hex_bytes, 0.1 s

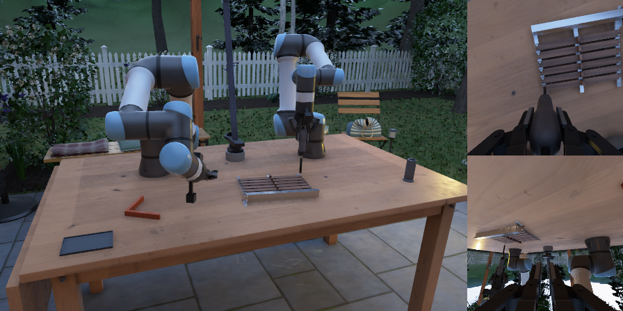R -96 434 1060, 17 52 84, -98 0 20, 11. L 303 407 1466, 1 100 -4, -100 1 1, 34. Camera 612, 0 32 95, 100 -1 0

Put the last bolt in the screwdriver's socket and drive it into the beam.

8007FF800800800800E087FC7FF80D800800800B6D
